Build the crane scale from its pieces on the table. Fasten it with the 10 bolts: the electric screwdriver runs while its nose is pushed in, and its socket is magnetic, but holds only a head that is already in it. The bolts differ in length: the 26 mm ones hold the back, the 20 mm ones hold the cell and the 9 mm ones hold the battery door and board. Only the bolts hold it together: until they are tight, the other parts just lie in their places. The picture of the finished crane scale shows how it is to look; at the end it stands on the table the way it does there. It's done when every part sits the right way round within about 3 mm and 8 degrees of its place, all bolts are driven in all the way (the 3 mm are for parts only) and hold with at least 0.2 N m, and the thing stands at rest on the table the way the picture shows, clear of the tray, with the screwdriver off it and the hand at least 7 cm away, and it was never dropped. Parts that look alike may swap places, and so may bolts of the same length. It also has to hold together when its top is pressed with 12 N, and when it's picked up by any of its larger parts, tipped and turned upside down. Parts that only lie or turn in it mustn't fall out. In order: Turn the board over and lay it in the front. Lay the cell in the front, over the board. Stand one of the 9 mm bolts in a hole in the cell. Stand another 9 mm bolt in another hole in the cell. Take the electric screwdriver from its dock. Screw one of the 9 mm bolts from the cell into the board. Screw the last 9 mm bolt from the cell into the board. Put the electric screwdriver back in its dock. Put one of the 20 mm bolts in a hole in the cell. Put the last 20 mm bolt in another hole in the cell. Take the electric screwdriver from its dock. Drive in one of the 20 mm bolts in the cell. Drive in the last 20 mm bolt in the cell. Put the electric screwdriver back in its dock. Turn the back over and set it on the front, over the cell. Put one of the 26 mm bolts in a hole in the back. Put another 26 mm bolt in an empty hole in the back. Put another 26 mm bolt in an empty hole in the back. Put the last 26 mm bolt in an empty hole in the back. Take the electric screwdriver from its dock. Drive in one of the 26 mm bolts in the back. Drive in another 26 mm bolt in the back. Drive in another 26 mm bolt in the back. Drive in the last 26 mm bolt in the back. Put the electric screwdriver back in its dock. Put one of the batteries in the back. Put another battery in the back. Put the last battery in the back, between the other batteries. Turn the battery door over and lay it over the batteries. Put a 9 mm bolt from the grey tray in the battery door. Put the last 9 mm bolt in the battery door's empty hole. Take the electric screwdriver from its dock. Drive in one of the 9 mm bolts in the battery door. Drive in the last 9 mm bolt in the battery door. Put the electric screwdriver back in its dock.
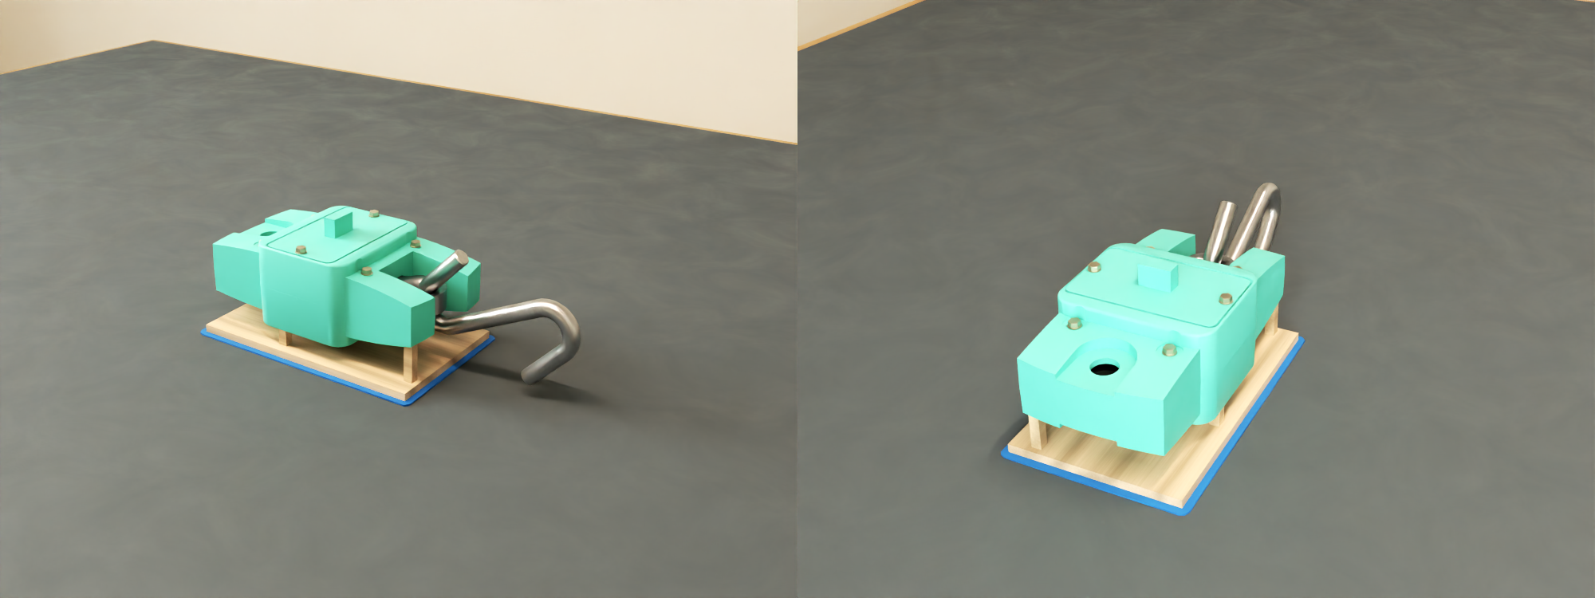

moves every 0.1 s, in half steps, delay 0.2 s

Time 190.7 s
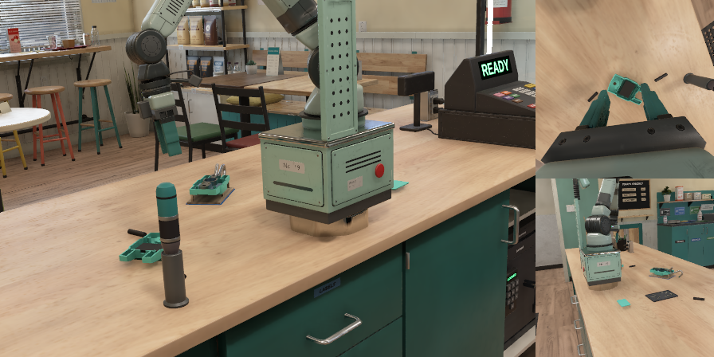C515 R446582621516599496536491407055e486467656

R507476394500484506500
R508476395500482506500
R509478393499482508500
R509480393499482508500
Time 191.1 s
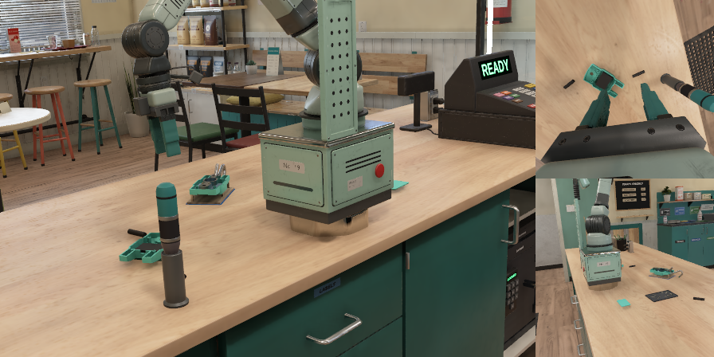C515 R448577598511599497548492413055e486468646

R508482396500482506500
R510486395500482506500
R513494394502482507500
R514508390502482507500
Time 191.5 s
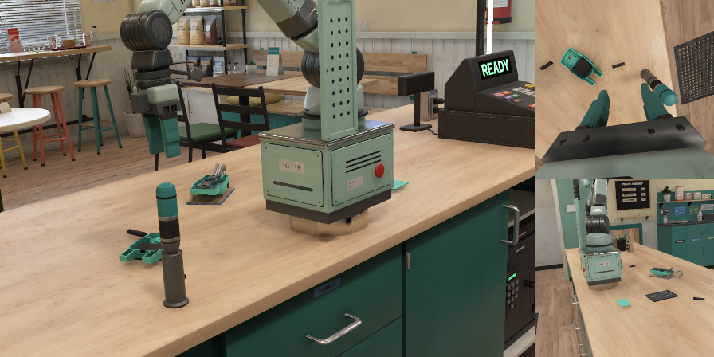C515 R450572575506600499560495420055e486472634

R512528409500484506500
R510558444499490504500
R503578480499496502500
R501578498
